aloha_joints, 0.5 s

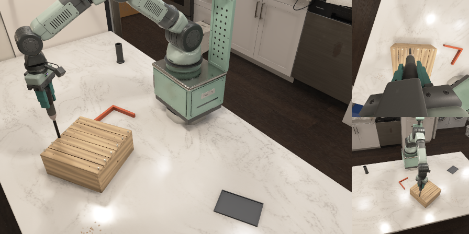R joints -1 42 -8 78 7 61 38, 568 -68 273, -1 1 -100, -73 -69 0, 34. Camera 762 914 913, -48 -62 -62, -79 61 0
[-0.014, 0.741, -0.140, 1.359, 0.118, 1.064, 0.665, 0.36]

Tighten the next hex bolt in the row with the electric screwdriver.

[-0.024, 0.725, -0.145, 1.321, 0.113, 1.114, 0.678, 0.00]
